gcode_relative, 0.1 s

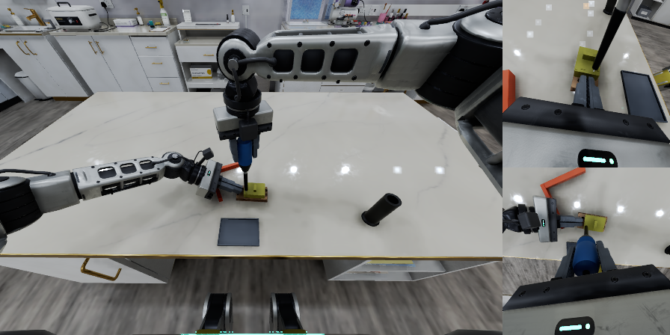R 420 16 956, 0 0 -100, 31 -95 0, 37. L 432 43 789, -6 -87 -48, -100 7 -1, 2. Base. Head 0 48. Camera 118 0 1241, 67 0 -74, 0 -100 0

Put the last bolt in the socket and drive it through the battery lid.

T1 G91 G1 X0.5 Y0.1 Z0.0 A0.0 B0.0 C0.0 S27.4
T2 G91 G1 X0.0 Y0.0 Z0.0 A0.0 B0.0 C0.0 S6.2
